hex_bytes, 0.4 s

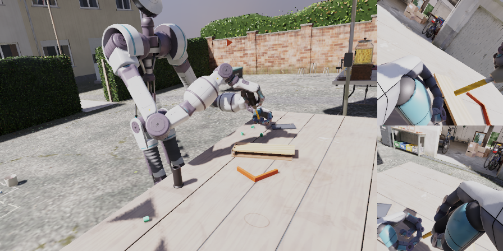R 326 341 1351, 23 92 30, 88 -6 -46, 25, tips 22 35 153, 33 79 153, 8 82 153. L 370 483 1389, -48 38 -79, -86 -2 51, 0, tips 25 -51 133, 28 -67 135, 9 -55 83. Base. Camera 1352, -3 31 95, 99 11 0

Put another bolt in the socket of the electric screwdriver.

81D7E98E67CF7CB813EA6800800800800800800800800800800800800800800800FFF800800800800800800800800800800800800
